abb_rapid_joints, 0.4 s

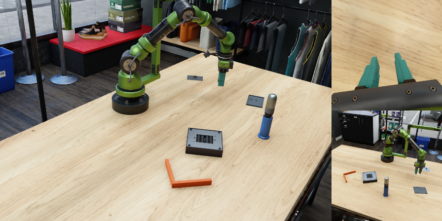R joints -38 40 30 91 -41 66 26, 244 401 69, 0 0 -100, -51 86 0, 35. Camera 931 -1023 732, -51 72 -48, 80 60 5
MoveAbsJ [-37.5,39.6,30.2,90.7,-40.7,65.9,26.0], vmax, fine, tool0;
g_MoveTo 34.5;

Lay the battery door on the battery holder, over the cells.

MoveAbsJ [-48.2,41.5,31.8,88.4,-42.8,67.1,37.4], vmax, fine, tool0;
